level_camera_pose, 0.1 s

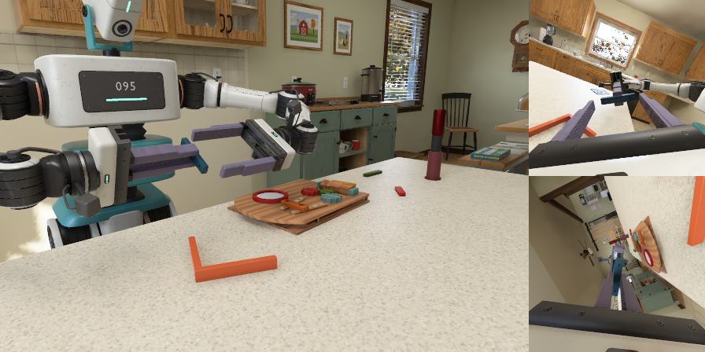R -141 114 613, 77 0 64, -32 86 39, 16. L -103 112 640, -76 0 -65, -56 -50 66, 104. Base. Camera 283, 0 25 97, 100 2 0
R465528403577500564468586539016 L474528410424500435444450566104 B500500500

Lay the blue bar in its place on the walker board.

R465528403577500564468586539000 L474528410424501435444450566101
